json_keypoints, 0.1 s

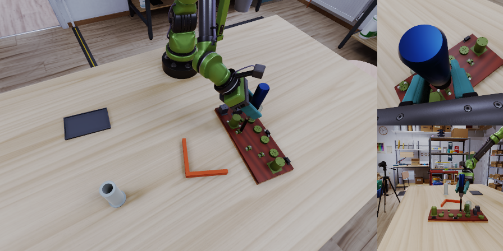R 425 8 147, 47 60 -65, 79 -61 0, 37. Camera 622 -380 588, -45 34 -83, 52 85 7
{"arm": {"points": [368.4, -63.6, 225.0, 402.5, 25.8, 147.3, 447.2, -8.9, 147.6]}}

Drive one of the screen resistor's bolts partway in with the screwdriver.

{"arm": {"points": [368.7, -63.6, 224.5, 416.2, 15.3, 146.8, 432.5, 2.6, 146.7]}}
